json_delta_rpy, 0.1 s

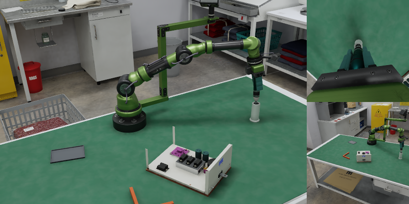R 298 552 188, 9 19 -98, 93 -38 1, 31. Camera 1417 -569 905, -79 40 -46, 47 88 -4

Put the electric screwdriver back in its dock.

{"arm": {"position": {"x": -0.1, "y": -0.5, "z": -3.6}, "grip": 0.00}}
